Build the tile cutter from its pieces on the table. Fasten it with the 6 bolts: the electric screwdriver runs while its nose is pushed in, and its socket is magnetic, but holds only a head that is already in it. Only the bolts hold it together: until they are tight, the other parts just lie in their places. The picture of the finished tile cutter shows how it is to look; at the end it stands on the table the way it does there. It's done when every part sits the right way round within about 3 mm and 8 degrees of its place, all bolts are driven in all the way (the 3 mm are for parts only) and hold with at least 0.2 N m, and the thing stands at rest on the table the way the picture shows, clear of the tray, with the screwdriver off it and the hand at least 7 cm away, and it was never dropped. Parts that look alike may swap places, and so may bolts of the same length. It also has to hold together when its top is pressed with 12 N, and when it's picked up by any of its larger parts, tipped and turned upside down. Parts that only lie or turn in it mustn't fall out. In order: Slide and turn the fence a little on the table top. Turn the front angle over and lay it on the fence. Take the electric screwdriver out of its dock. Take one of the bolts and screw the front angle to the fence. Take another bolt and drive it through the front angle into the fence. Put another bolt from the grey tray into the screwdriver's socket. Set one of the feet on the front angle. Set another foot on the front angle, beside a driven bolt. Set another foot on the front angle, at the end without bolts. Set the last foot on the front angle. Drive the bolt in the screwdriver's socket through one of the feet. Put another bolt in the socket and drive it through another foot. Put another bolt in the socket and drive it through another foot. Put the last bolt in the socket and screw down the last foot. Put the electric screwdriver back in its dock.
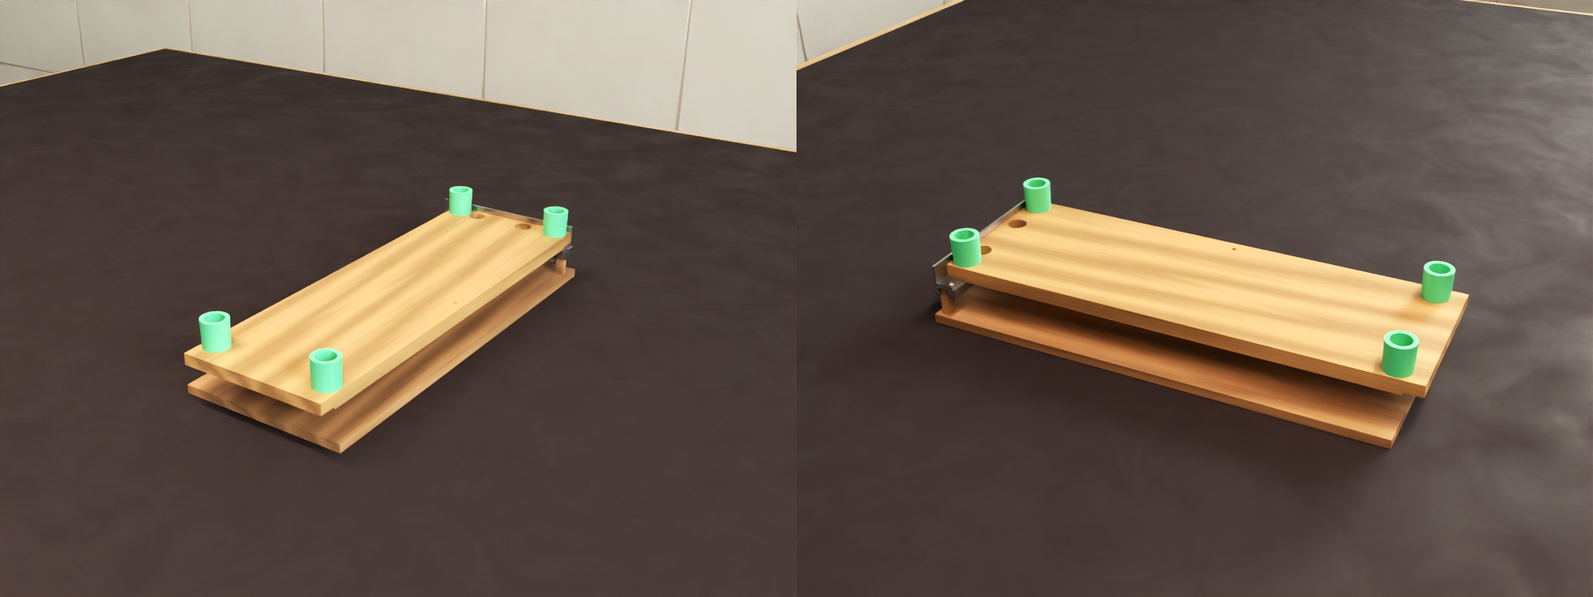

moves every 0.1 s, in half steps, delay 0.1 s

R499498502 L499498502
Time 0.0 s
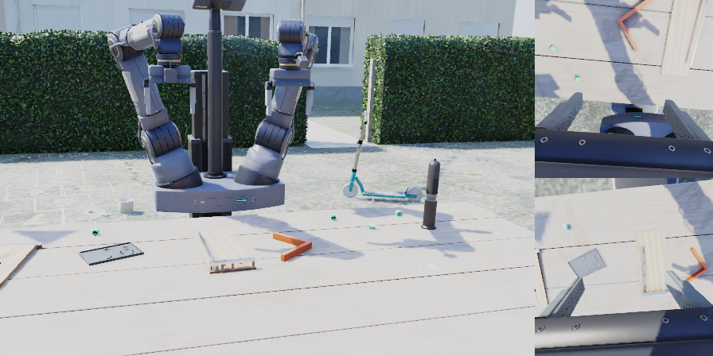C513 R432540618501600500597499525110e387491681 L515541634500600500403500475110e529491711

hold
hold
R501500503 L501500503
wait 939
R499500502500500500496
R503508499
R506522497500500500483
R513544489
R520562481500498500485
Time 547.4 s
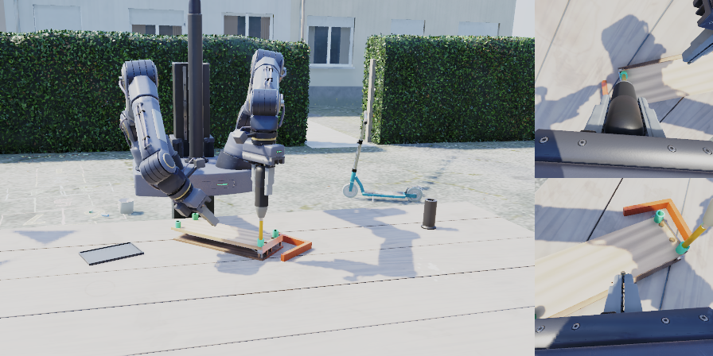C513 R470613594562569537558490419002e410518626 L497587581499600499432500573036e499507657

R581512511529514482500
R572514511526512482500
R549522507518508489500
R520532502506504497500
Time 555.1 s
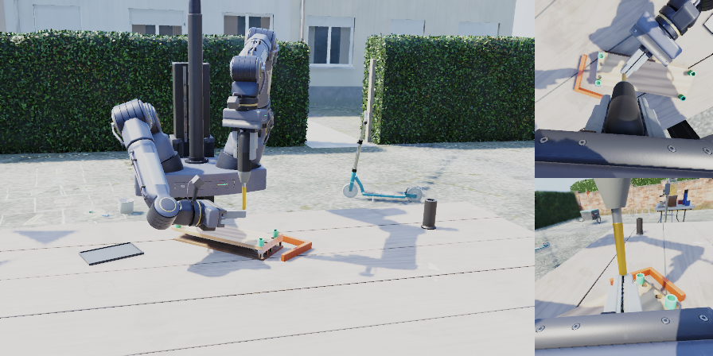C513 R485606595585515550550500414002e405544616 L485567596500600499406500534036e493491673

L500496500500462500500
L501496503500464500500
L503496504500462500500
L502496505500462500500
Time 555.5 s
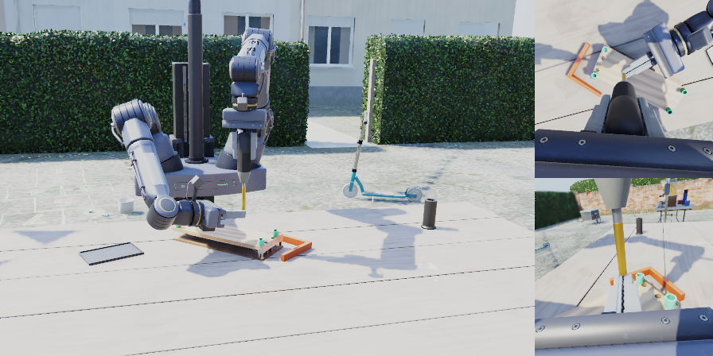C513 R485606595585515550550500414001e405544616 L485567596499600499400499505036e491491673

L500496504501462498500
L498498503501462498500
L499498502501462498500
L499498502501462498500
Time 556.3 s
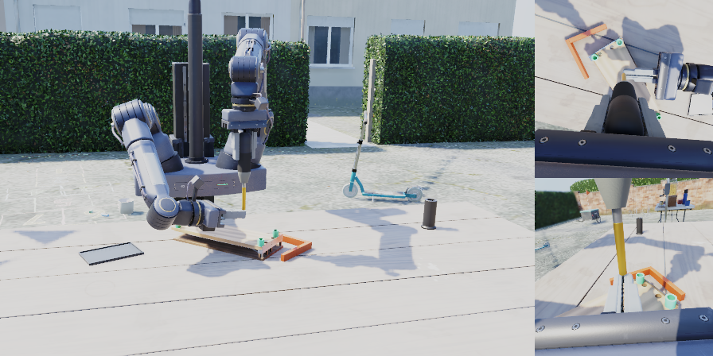C513 R485606595585515550550500414001e405544616 L485567596500600500414500449036e487491673

L497498501501462498500
L497496501498462499500
L499496502498462499500
L502496501499462502500
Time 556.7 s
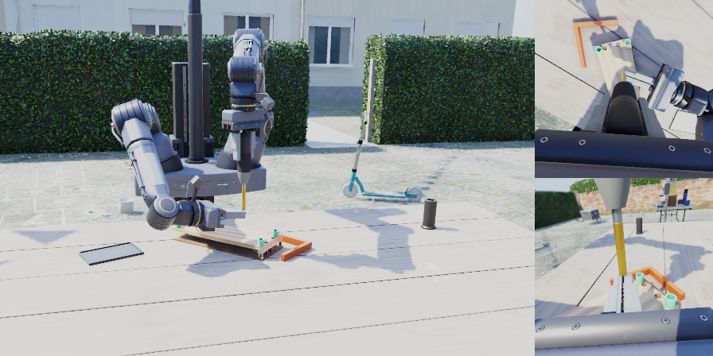C513 R485606595585515550550500414002e405544616 L484567595501600500432501426036e484491672

L502496501499462502500
L499496502498464499500e483504497
L498496503
L500496504498504499500
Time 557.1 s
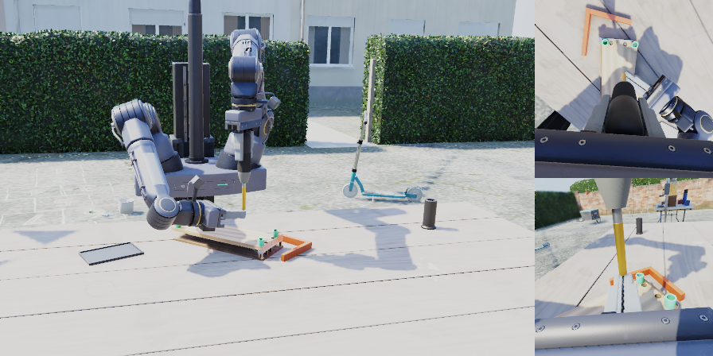C513 R485606595585515550550500414001e405544616 L484567595501600500451501413036e481491672

L503496504499510502500
L502496501
hold
hold
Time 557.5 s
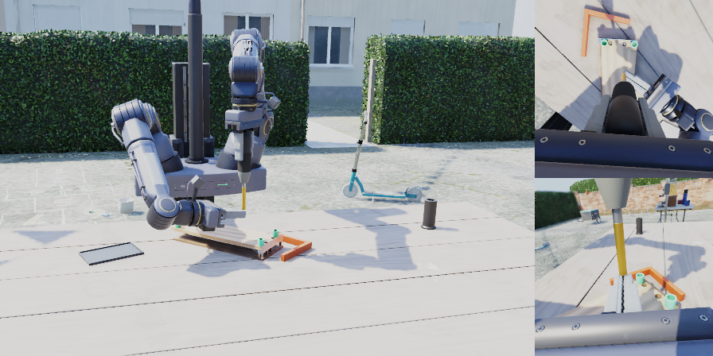C513 R485606595585515550550500414001e405544616 L484567595500600500447500415036e482491672

hold
hold
hold
hold
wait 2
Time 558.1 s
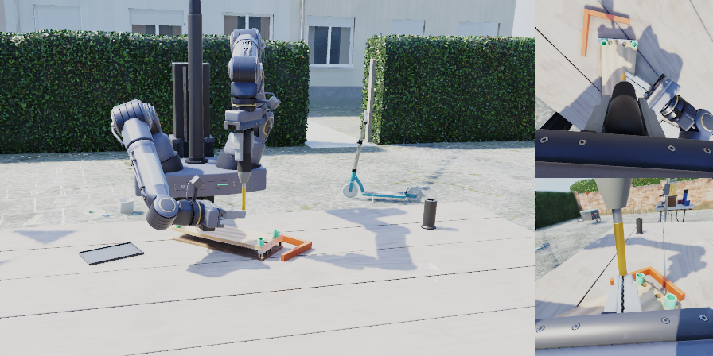C513 R485606595585515550550500414001e405544616 L484567595500600500447500415036e482491672

hold
hold
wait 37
R501500503500500500514
R501500503500500500510
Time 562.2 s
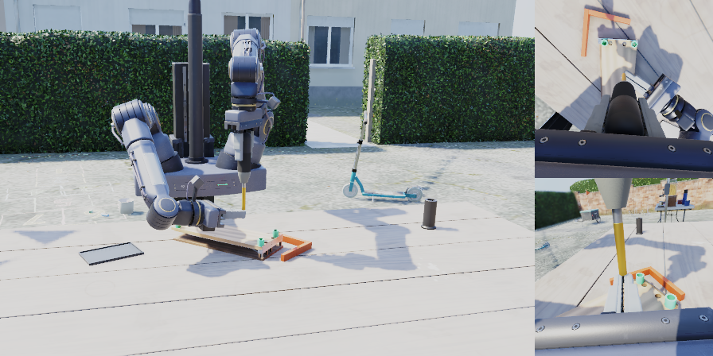C513 R485606595585515550550500414002e405544616 L484567595500600500447500415036e482491672

hold
hold
hold
hold
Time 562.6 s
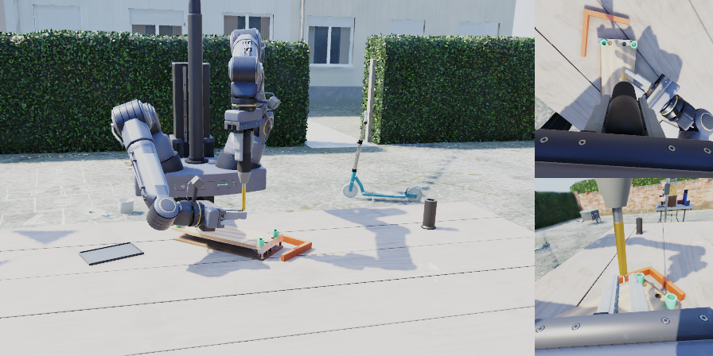C513 R485606595585515550550500414012e405544616 L484567595500600500447500415036e482491672

R499498502
R492496498 L504494505
R484494491 L509490505
R472494484499500502500 L526500508
R462496481498500503497 L544516511
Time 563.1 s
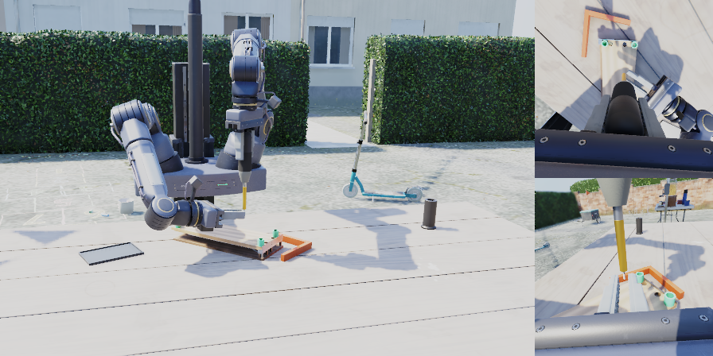C513 R482605594585515550550500414012e403544616 L486566596500600500447500415036e483491673

R480506498491500511506 L558526514
R506520522486500520490 L566526517
R527528538483500527500 L566526517
R537528539482500529500 L557524513
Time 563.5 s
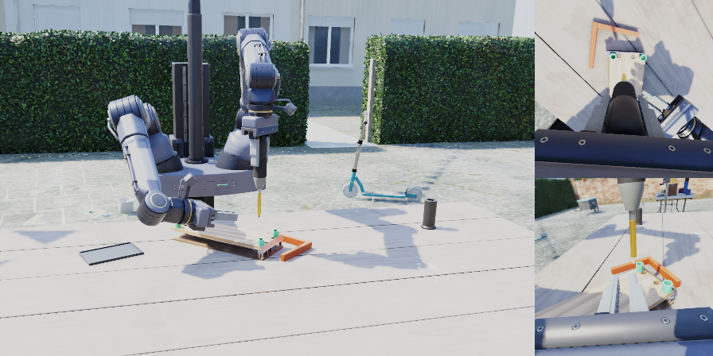C513 R480608595583527548550500413007e405537618 L499573598500600500448500415036e490491673

R540526539483500530500 L542518512
R535524536485500526500 L525510509
R527516529487500518507 L512504507
R517508519491500511500 L504500505
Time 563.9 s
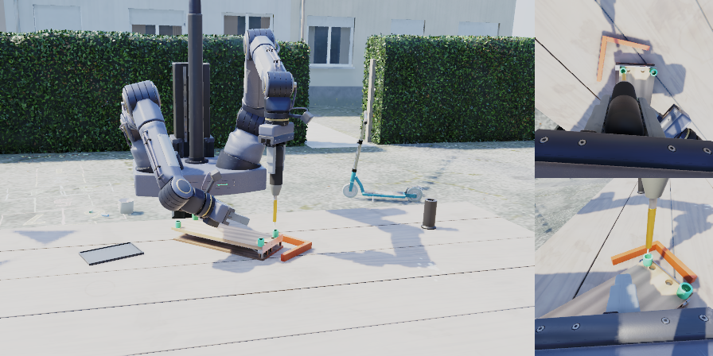C513 R489614603575549544550500413000e414528622 L507577600500600500447500415036e493491672

R508504507 L499496502
hold
hold
hold
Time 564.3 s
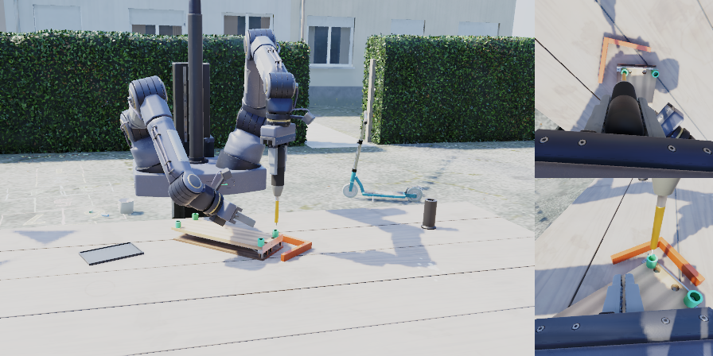C513 R491615604574552543550500413004e416527623 L507577600500600500447500415036e493491672

hold
hold
hold
hold
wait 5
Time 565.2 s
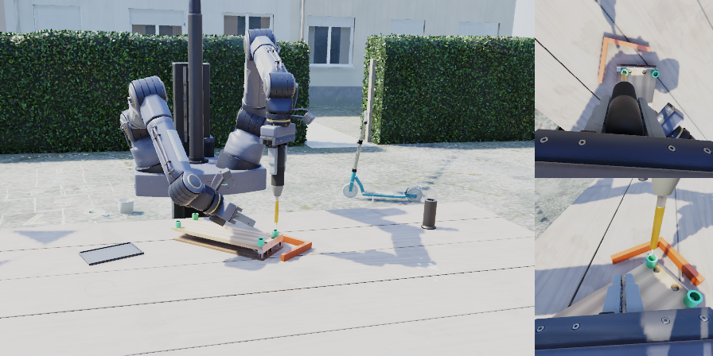C513 R491615604574552543550500413004e416527623 L507577600500600500447500415036e493491672

hold
hold
hold
hold
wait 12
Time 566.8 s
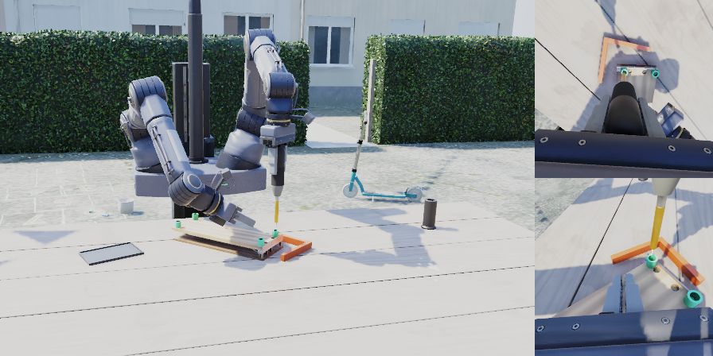C513 R491615604574552543550500413004e416527623 L507577600500600500447500415036e493491672

hold
hold
hold
L499502502
L500508500
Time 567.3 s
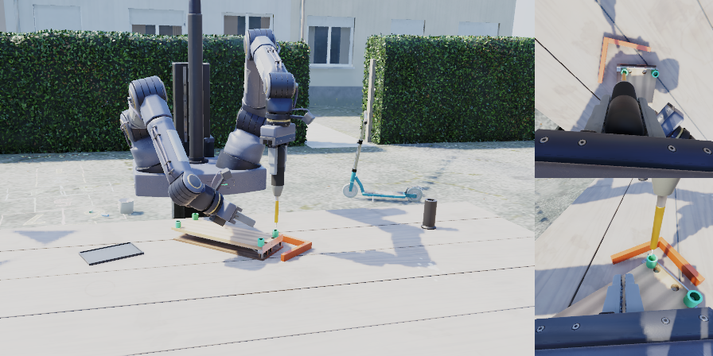C513 R491615604574552543550500413004e416527623 L507577600500600500447500415036e493491672

L500510500
L498510499
R498498503 L497510501
L499508502
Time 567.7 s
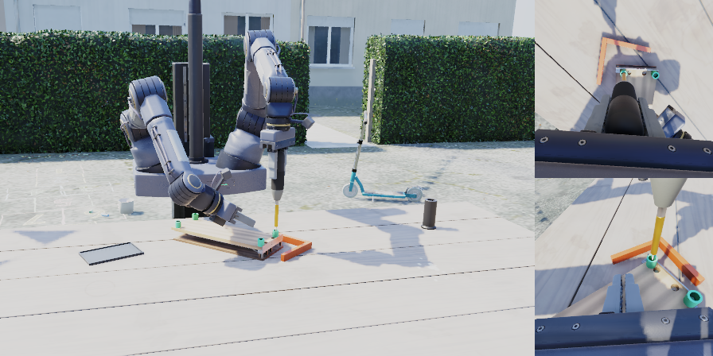C513 R491615604574552543550500413004e416527623 L507581599500600500447500415036e493492671

R499498502 L499506502
L499504502
L498502503
L498500503
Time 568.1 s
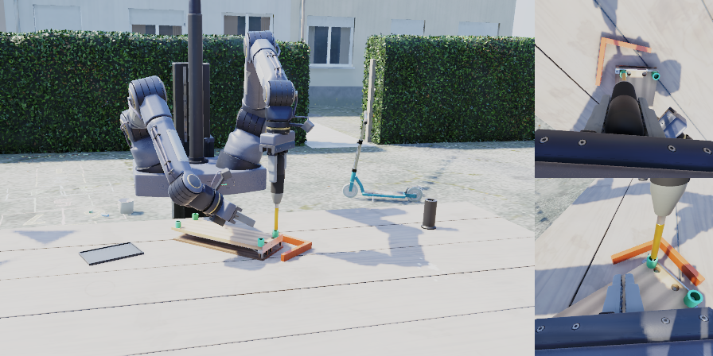C513 R491615604574552543550500413004e416527623 L507582599500600499447500415036e493493670

hold
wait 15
L499498502
L498494503
L498494503500500500500
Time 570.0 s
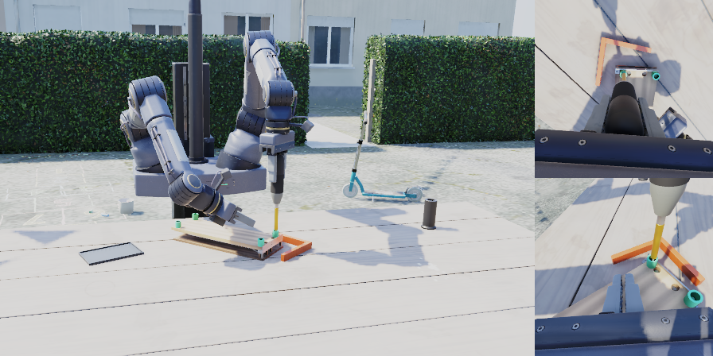C513 R491615604574552543550500413004e416527623 L507582599500600499447500415036e492493671

hold
L499496502
L501498503
L501500503
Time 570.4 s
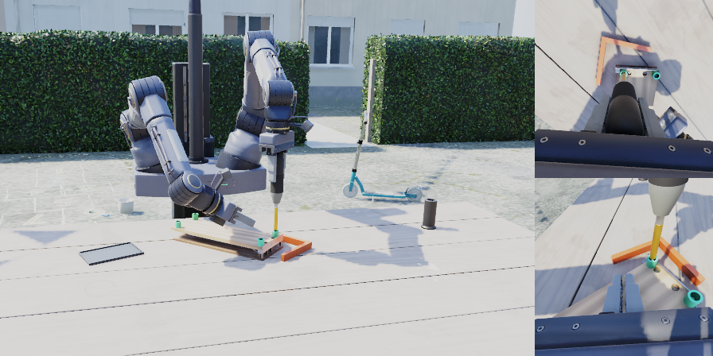C513 R491615604574552543550500413004e416527623 L507582599500600500447500415036e492492671

hold
L499498502
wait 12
L501498503
L501500503
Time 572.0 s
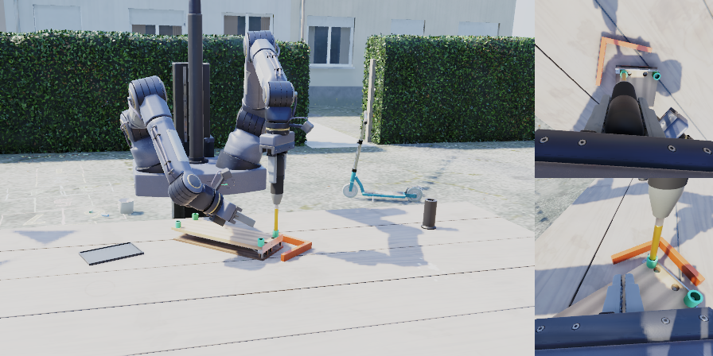C513 R491615604574552543550500413004e416527623 L507583599500600499447500415036e493493671

hold
hold
L498498503
L498500503
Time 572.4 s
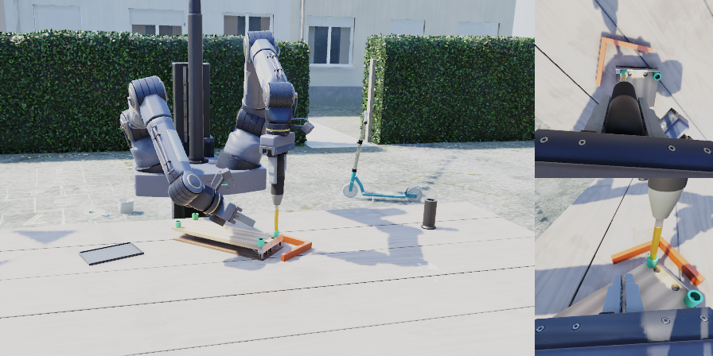C513 R491615604574552543550500413004e416527623 L507583600500600500447500415036e493493670

L499500502
L499500502
hold
hold
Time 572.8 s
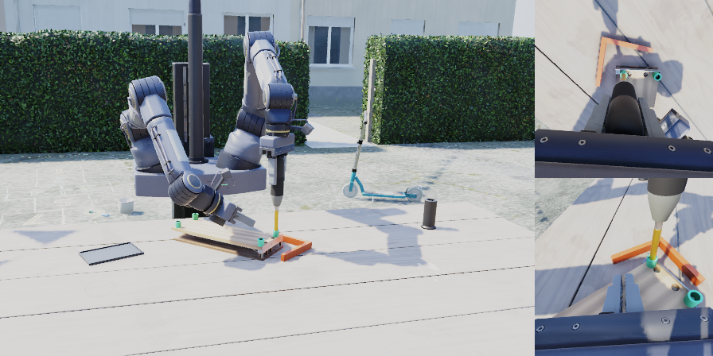C513 R491615604574552543550500413004e416527623 L507584599500600500447500415036e492493670

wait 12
L501500503
L501504503
L499508502
L499512502
hold
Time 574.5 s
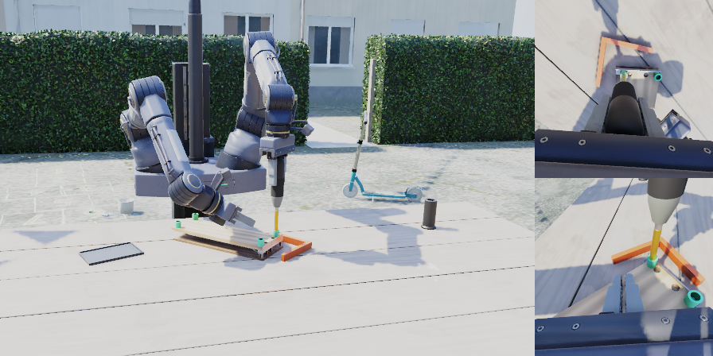C513 R491615604574552543550500413004e416527623 L507585599500600500447500415036e493493670

hold
hold
hold
hold
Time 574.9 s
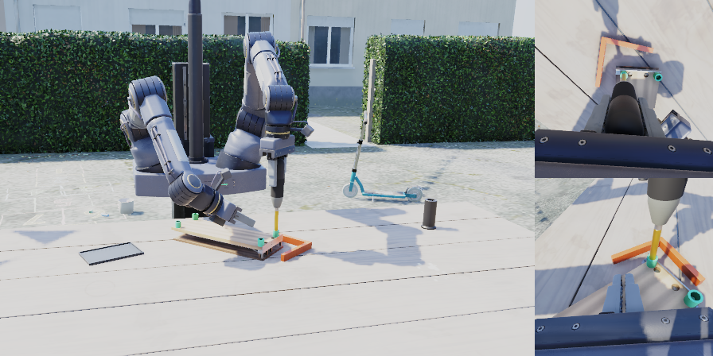C513 R491615604574552543550500413004e416528623 L507585599500600500447500415036e493493670

hold
hold
L498506503
L498508503
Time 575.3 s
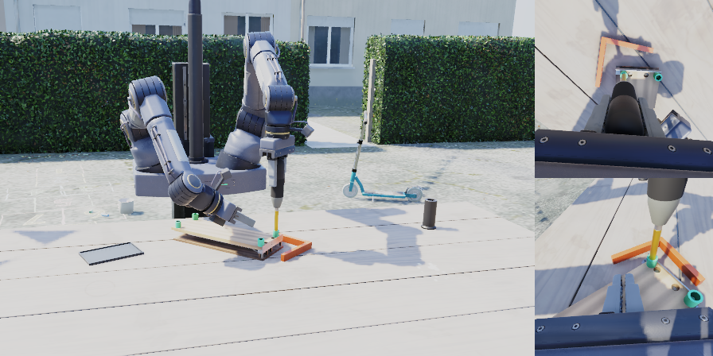C513 R491615604574552543550500413004e416528623 L507585600500600500447500415036e493493670

hold
hold
hold
L501508503
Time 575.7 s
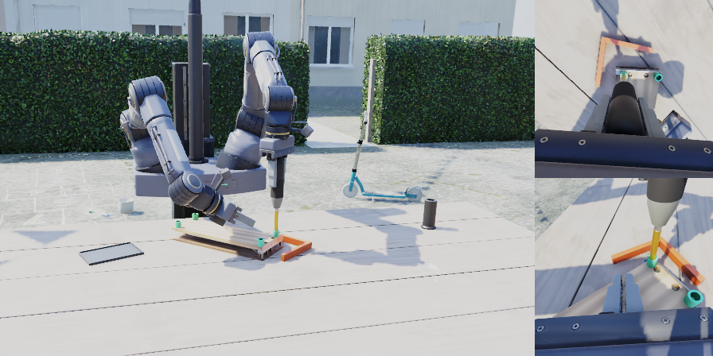C513 R491615604574552543550500413004e416527623 L507586600501600499447500415036e492493670

hold
hold
L499508502
hold
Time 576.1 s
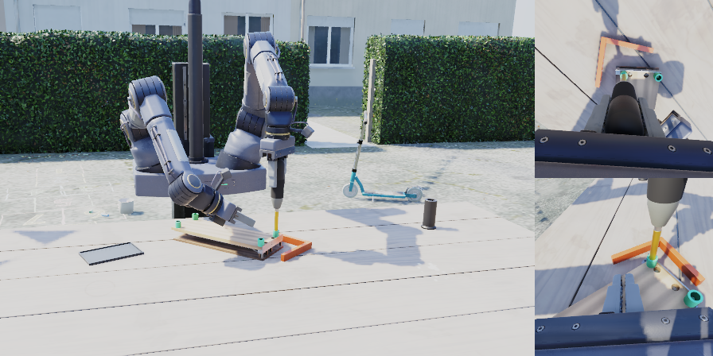C513 R490615604574552543550500413004e416527623 L507586599500600500447500415036e493494669

hold
hold
hold
L498508503
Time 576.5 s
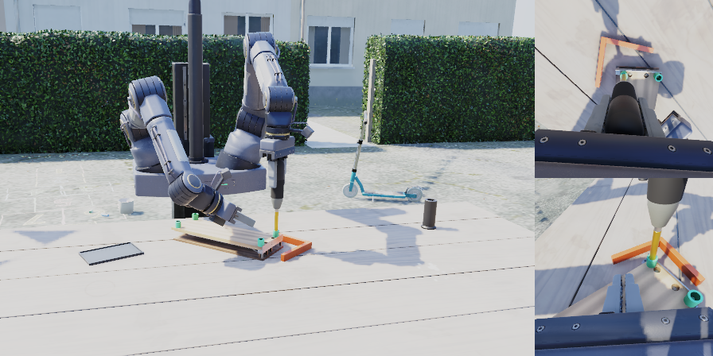C513 R491615604574552543550500413004e416528623 L507586599500600500447500415036e493494669

hold
hold
L501508503
hold
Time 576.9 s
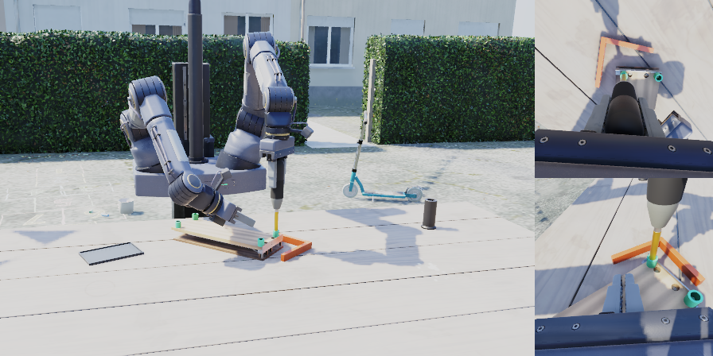C513 R491615604574552543550500413004e416528623 L507586600500600499447500415036e493494669

L499508502
hold
hold
L498508503
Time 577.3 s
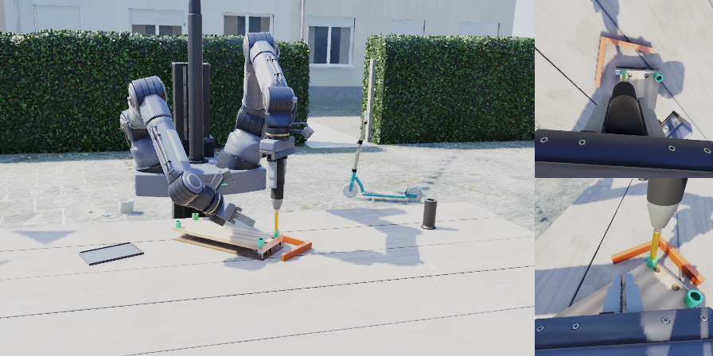C513 R491615604574552543550500413004e416528623 L507586599500600500447500415036e493494669

hold
hold
L501508503
hold
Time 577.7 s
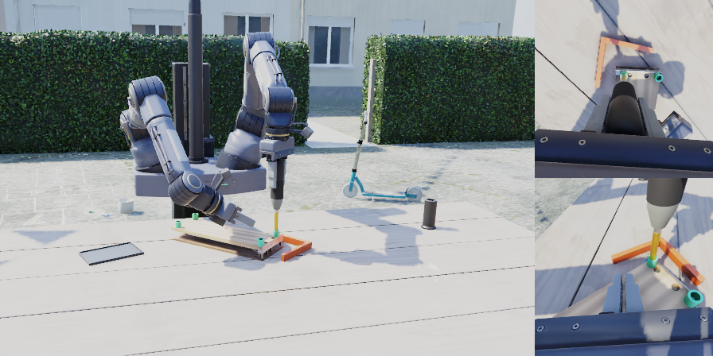C513 R490615604574552543550500413004e416527623 L507587600500600499447500415036e493494669

L499508502
hold
hold
hold
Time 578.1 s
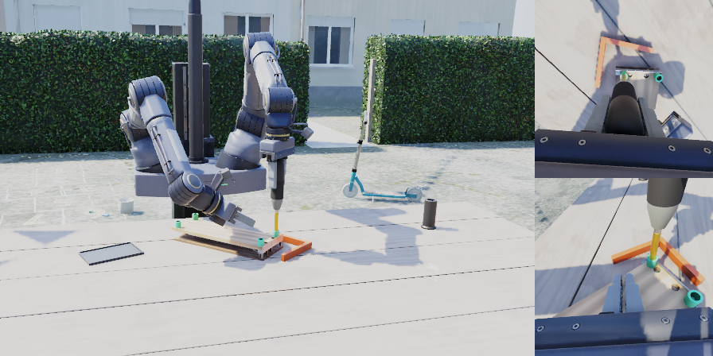C513 R490615604574552543550500413004e416527623 L507587599500600500448500415036e493494669

L501510503
hold
hold
hold
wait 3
